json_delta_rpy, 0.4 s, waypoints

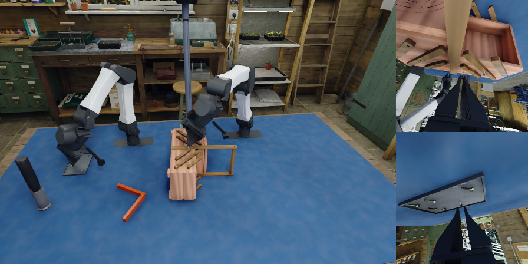R 229 -544 30, -15 -64 -76, 97 -23 0, 12. L 365 -40 190, -8 -66 -74, 99 -12 0, 6. Camera 1113 -134 744, -82 14 -55, 15 99 2

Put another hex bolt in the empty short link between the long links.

{"right": {"position": {"x": -4.5, "y": 1.3, "z": -10.9}, "rotation": {"roll": 0.3, "pitch": 0.2, "yaw": 0.0}, "grip": 0.16}, "left": {"position": {"x": -0.1, "y": 1.5, "z": -4.4}, "rotation": {"roll": 0.2, "pitch": 0.5, "yaw": -0.1}, "grip": 0.00}}
